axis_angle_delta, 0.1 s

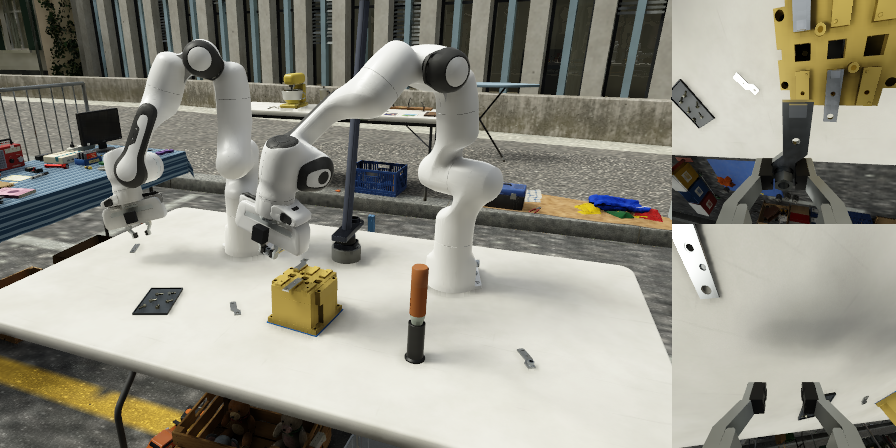R 250 -642 95, 4 26 -97, -43 88 21, 30. L 476 -28 216, -5 -21 -98, 18 96 -21, 17. Camera 1435 523 689, -87 -34 -35, -36 93 0

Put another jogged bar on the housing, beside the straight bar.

right position: -3.1 -4.9 -1.4; rotation: -0.98 0.16 0.07 7.6
left position: -0.3 0.1 -2.7; rotation: 0.91 -0.18 0.38 7.8; gripper: 0.8
